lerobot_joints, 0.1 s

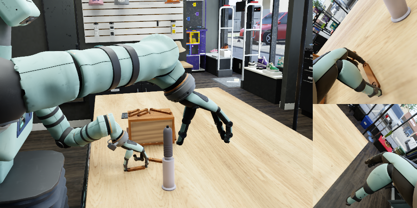R joints 102 93 -80 109 -117 74 -156, 544 -330 296, 0 0 -100, 100 0 0, 81, tips 13 -10 103, 18 89 104, 3 89 105. L joints 24 22 -34 122 36 -118 91, 442 126 13, 0 0 -100, -99 -14 0, 46, tips 13 3 104, 13 -75 105, 5 -37 58. Torso joints 202. Base. Camera 348 -906 543, 16 95 -27, 98 -18 -3
{"right_j1.pos": 101.9, "right_j2.pos": 92.6, "right_j3.pos": -80.3, "right_j4.pos": 109.0, "right_j5.pos": -117.5, "right_j6.pos": 73.6, "right_j7.pos": -156.1, "right_grip.pos": 100, "right_thumb_x.pos": 12.6, "right_thumb_y.pos": -10.3, "right_thumb_z.pos": 103.3, "right_index_x.pos": 17.8, "right_index_y.pos": 89.0, "right_index_z.pos": 104.3, "right_middle_x.pos": 3.4, "right_middle_y.pos": 89.5, "right_middle_z.pos": 105.3, "left_j1.pos": 23.9, "left_j2.pos": 22.1, "left_j3.pos": -33.6, "left_j4.pos": 121.8, "left_j5.pos": 36.5, "left_j6.pos": -117.9, "left_j7.pos": 90.7, "left_grip.pos": 58, "left_thumb_x.pos": 12.5, "left_thumb_y.pos": 3.0, "left_thumb_z.pos": 104.4, "left_index_x.pos": 12.6, "left_index_y.pos": -75.5, "left_index_z.pos": 105.0, "left_middle_x.pos": 5.2, "left_middle_y.pos": -36.6, "left_middle_z.pos": 57.7, "t1.pos": 202.5, "forward.pos": 0.0, "left.pos": 0.0, "turn_left.pos": 0.0}

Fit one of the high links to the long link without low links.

{"right_j1.pos": 101.8, "right_j2.pos": 92.8, "right_j3.pos": -80.2, "right_j4.pos": 109.1, "right_j5.pos": -117.4, "right_j6.pos": 73.3, "right_j7.pos": -155.9, "right_grip.pos": 100, "right_thumb_x.pos": 12.6, "right_thumb_y.pos": -10.2, "right_thumb_z.pos": 103.3, "right_index_x.pos": 17.8, "right_index_y.pos": 89.0, "right_index_z.pos": 104.3, "right_middle_x.pos": 3.4, "right_middle_y.pos": 89.4, "right_middle_z.pos": 105.3, "left_j1.pos": 24.0, "left_j2.pos": 21.8, "left_j3.pos": -32.9, "left_j4.pos": 122.4, "left_j5.pos": 37.4, "left_j6.pos": -119.0, "left_j7.pos": 90.5, "left_grip.pos": 39, "left_thumb_x.pos": 12.5, "left_thumb_y.pos": -1.7, "left_thumb_z.pos": 105.6, "left_index_x.pos": 12.7, "left_index_y.pos": -71.5, "left_index_z.pos": 105.2, "left_middle_x.pos": 5.2, "left_middle_y.pos": -36.6, "left_middle_z.pos": 58.4, "t1.pos": 202.5, "forward.pos": 0.0, "left.pos": -0.2, "turn_left.pos": 0.0}
